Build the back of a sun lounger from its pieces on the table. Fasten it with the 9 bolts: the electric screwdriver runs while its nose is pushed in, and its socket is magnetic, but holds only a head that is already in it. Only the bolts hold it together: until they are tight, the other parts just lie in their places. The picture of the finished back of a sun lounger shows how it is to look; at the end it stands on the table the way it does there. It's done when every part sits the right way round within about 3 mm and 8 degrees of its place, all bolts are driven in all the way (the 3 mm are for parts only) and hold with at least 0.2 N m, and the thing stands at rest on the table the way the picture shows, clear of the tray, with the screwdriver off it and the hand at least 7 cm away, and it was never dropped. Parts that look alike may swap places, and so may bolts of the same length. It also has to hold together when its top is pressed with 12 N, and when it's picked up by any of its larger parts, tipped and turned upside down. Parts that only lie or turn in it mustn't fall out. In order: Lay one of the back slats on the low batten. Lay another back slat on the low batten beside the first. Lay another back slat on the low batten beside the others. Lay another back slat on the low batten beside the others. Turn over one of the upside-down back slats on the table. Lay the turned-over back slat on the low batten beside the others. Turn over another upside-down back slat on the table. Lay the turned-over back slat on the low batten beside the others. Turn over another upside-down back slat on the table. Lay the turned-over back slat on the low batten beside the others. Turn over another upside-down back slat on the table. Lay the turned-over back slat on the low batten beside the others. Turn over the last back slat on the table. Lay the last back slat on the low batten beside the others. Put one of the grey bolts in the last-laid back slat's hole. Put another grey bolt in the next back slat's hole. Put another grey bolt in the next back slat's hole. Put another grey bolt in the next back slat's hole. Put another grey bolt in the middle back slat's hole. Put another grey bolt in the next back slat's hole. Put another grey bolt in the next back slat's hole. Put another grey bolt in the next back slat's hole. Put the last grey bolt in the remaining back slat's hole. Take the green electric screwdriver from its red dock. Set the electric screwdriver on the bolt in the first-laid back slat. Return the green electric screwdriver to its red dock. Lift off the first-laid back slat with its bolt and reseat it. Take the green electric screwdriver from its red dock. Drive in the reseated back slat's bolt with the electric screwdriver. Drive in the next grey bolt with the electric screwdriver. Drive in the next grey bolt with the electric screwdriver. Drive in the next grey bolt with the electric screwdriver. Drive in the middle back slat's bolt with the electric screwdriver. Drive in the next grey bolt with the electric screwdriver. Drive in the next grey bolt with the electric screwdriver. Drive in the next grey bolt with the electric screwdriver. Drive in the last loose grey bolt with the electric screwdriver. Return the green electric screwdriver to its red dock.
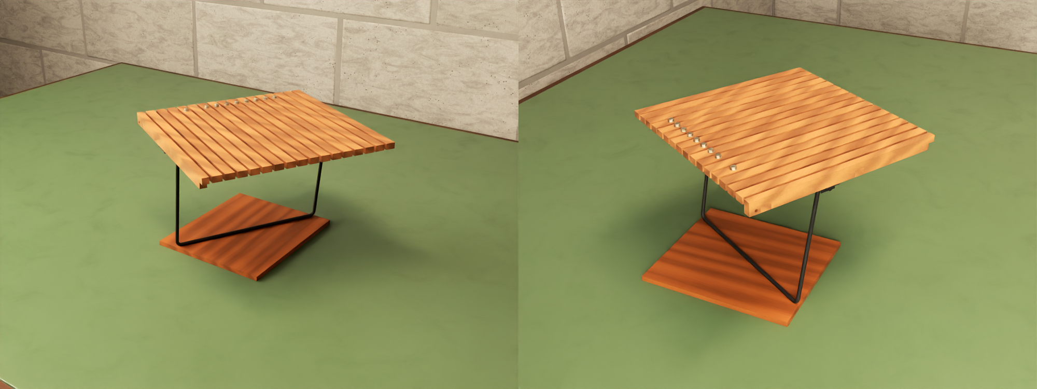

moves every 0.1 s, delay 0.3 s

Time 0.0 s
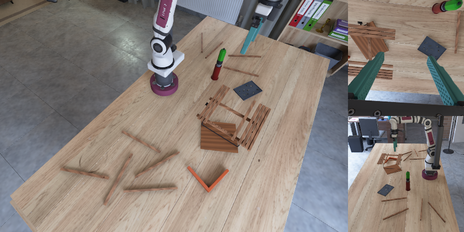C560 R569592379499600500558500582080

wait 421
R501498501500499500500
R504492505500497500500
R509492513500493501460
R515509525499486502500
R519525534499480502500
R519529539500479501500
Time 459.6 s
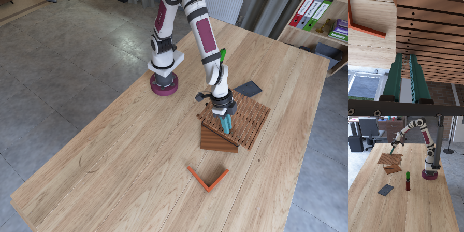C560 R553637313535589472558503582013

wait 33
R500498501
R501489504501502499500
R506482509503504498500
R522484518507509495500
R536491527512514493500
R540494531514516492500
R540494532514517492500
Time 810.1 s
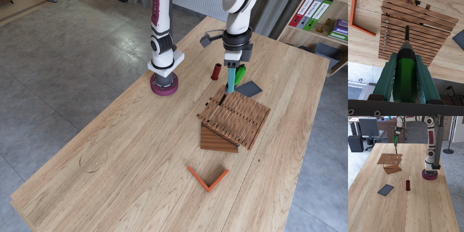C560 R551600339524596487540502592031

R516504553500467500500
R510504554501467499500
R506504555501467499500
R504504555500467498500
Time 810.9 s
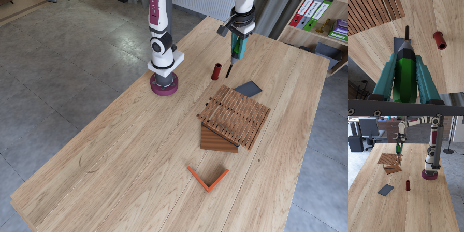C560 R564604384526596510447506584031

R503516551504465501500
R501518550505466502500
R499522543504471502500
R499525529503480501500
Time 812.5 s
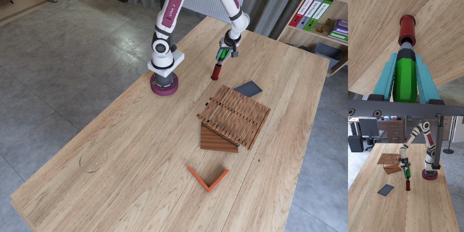C560 R566646427500595532400500499031

R500504500
hold
R500500500
hold
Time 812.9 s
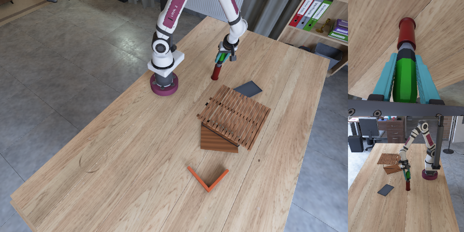C560 R566651427500595532400500499031

hold
hold
hold
hold
R500500500500500500525
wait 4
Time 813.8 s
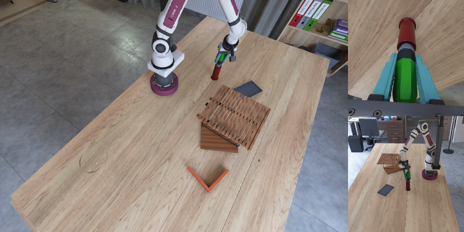C560 R566652427500595532400500499031

hold
R500497498
R499485495
R499472491
R500462487
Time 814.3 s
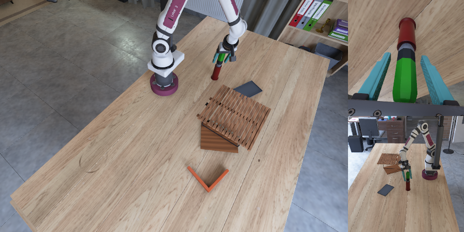C560 R566651427500595532400500499056

R500459485
R500466488
R500476491
R500488495
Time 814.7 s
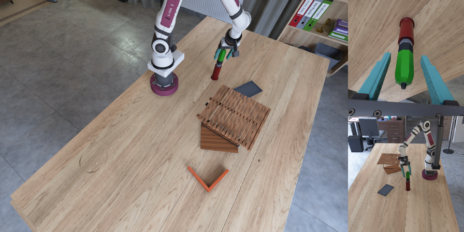C560 R566640423501595532400501500056

hold
hold
hold
hold
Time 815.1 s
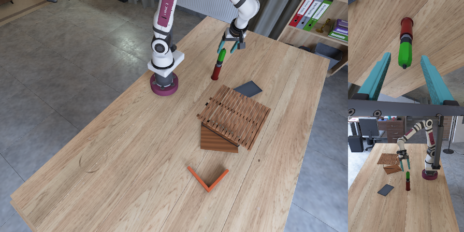C560 R566629419500595532400501500056

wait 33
R500498499
R501489494500501500500
R503483486499503499461
R508487470496506499500
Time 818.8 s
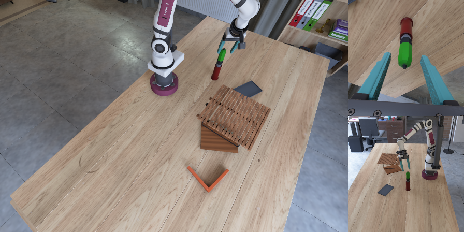C560 R566629419500595532400500499056

R511493456494510499500
R510496450493511498500
R507497449492511498500
R504498448492512499500
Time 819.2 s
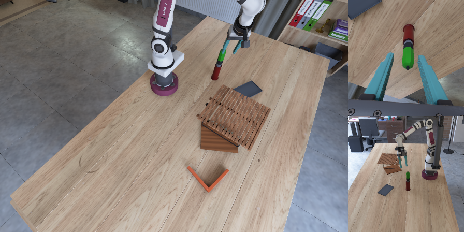C560 R567624412502595530400501504045

R502498447492512499500
R498498447492511500500
R493499447492511500500
R489501448492511501500
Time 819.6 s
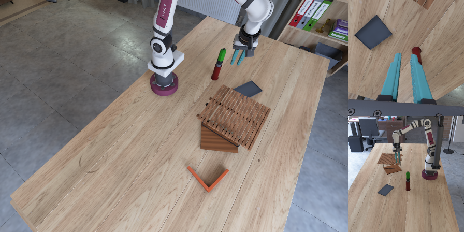C560 R571622387510598519403505524017

R485502450492512503500
R479507454494512504500
R473511458495511505500
R469513462496511507500
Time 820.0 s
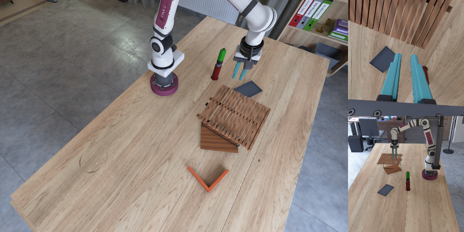C560 R567622365511599507408507539017

R470515467498510507500
R478517477498507505500
R488517488498504504500
R495511495
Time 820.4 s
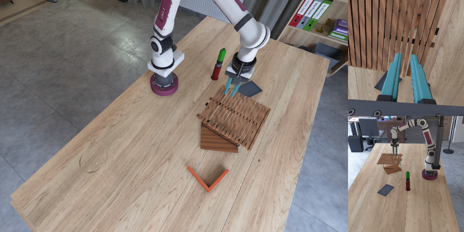C560 R555627347504600501416503554017

hold
R500501500
hold
hold
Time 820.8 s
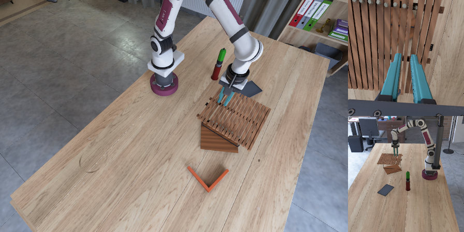C560 R551632342500600500418500558017

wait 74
R500503500
R500509500
R501512500
R501511500
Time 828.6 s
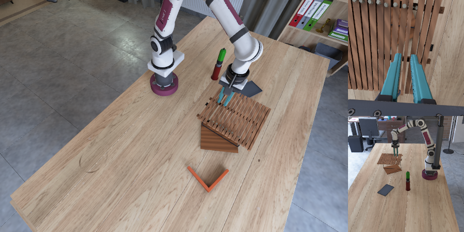C560 R551632342499600499418500558017

R500509500
R499506500
R500503500
R500502500
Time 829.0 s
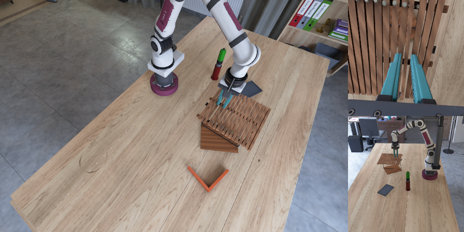C560 R551637342499600499418500558017

hold
R500501500
R500500500500500499483
R500500500
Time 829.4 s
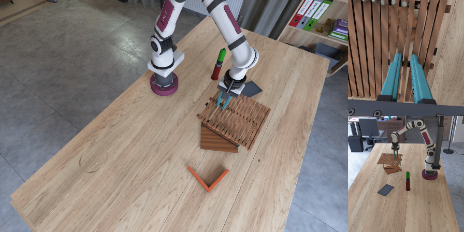C560 R551639342499600499418500558017

hold
hold
hold
hold
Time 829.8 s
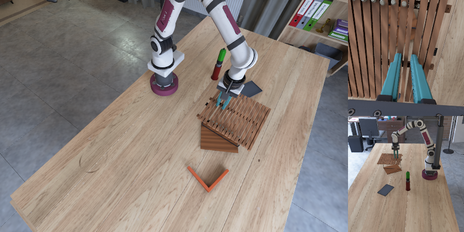C560 R551639342500600499418501558016

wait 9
R500499500
hold
R500498500
R500497500
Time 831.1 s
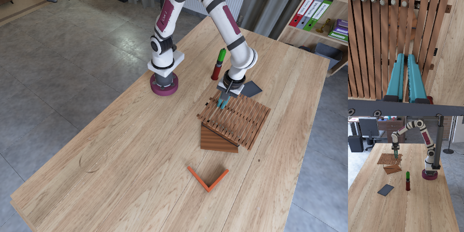C560 R551639342500600499418501558006

R500496501
R500496501
R500496500
R500495500
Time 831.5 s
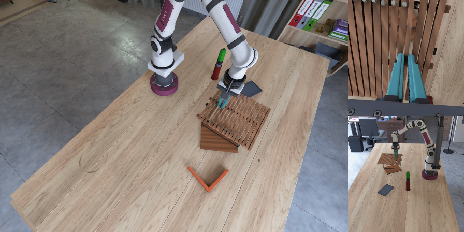C560 R551638342500600499418501558006

R499495500
R499495500
R499495500
R499495501
